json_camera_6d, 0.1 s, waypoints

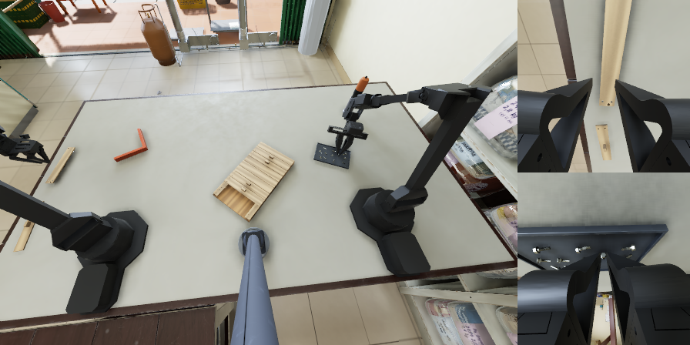R 349 -85 783, -17 90 41, 96 24 -14, 6. L -838 -41 699, 0 50 86, 100 -2 2, 27. Head -6 60. Camera 652, 0 -50 -87
{"right": {"position": [0.349, -0.085, 0.783], "rotation": [0.223, -0.370, 0.902, 0.961, 0.241, -0.139], "gripper": 0.006}, "left": {"position": [-0.838, -0.041, 0.699], "rotation": [-0.028, -0.863, 0.504, 1.000, -0.022, 0.018], "gripper": 0.027}, "head": [-0.099, 1.047]}

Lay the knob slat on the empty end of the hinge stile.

{"right": {"position": [0.349, -0.085, 0.783], "rotation": [0.213, -0.376, 0.902, 0.964, 0.230, -0.131], "gripper": 0.002}, "left": {"position": [-0.838, -0.034, 0.711], "rotation": [-0.029, -0.862, 0.506, 1.000, -0.023, 0.019], "gripper": 0.027}, "head": [-0.098, 1.046]}
